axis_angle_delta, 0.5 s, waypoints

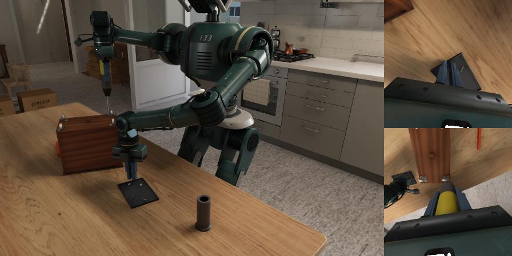R 385 -216 339, 1 -2 -100, -22 -98 2, 37. L 441 23 29, 0 1 -100, -54 84 1, 8. Base. Camera 881 823 577, -62 -68 -38, -74 67 1

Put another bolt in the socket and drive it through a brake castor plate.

right position: 0.1 -0.4 0.5; rotation: 0.34 0.05 0.94 2.5; gripper: 0.1
left position: 0.1 0.0 0.1; rotation: 0.22 0.94 0.26 0.1; gripper: 0.9
base: 0.0 0.0 0.0
